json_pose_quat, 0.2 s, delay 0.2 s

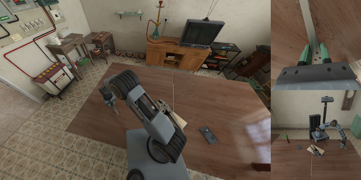R 442 315 79, -1 -2 -100, -49 87 -1, 27. Base. Camera 15 157 779, 61 -8 -78, -13 -99 0
{"arm": {"position": [0.442, 0.315, 0.079], "rotation": [0.005, 0.252, -0.968, 0.007], "gripper": 0.027}, "base": [0.000, 0.000, 0.000]}

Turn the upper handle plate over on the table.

{"arm": {"position": [0.393, 0.328, 0.078], "rotation": [0.007, 0.490, -0.872, 0.007], "gripper": 0.002}}
